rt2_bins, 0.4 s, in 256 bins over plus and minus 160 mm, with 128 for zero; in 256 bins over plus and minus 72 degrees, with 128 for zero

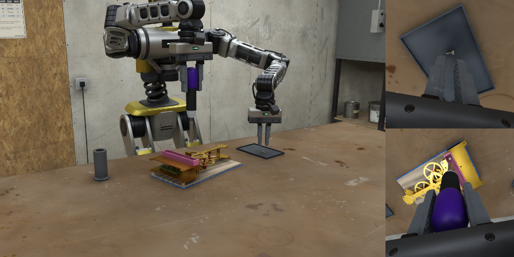R 596 -195 280, 2 0 -100, 0 -100 0, 35. L 489 154 42, 0 0 -100, -50 -87 0, 13. Base. Camera 1557 -724 450, -85 47 -25, 49 87 -1

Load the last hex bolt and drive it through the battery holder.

0 128 128 128 128 128 128 255 131 130 129 128 128 73 225 128 128 128
